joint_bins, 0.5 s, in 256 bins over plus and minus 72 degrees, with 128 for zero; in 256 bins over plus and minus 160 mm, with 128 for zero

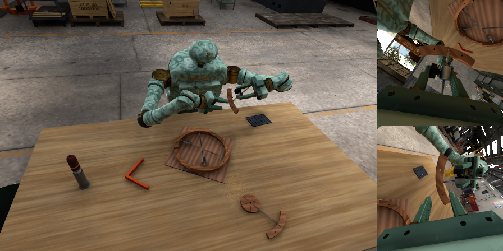R joints 93 25 -41 101 -91 81 -124, 528 19 1040, -13 94 -32, 23 34 91, 42. L joints 115 54 -63 101 -53 78 136, 511 108 1090, -13 -94 -32, 93 0 -38, 46. Torso joints 115. Base. Camera 1286 -383 1631, -71 22 -66, 24 97 6

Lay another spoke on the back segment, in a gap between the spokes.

127 119 123 129 118 122 136 98 128 128 128 128 128 128 128 83 129 128 128 128
